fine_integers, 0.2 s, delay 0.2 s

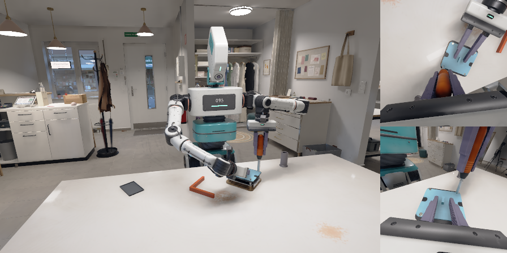R 409 44 65, -60 67 -44, 75 66 0, 35. L 403 130 157, 0 0 -100, -32 -95 0, 31. Base. Camera 1289 -387 535, -96 17 -24, 18 98 -2
40913,4436,6501,-8448,-18841,-5338,3535,40325,13045,15742,31011,-5014,-45,3114,0,0,0

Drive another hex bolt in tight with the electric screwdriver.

40917,4284,5636,-8570,-18993,-5224,3538,40369,12951,15200,31025,-5020,-46,2089,-8,2,-1
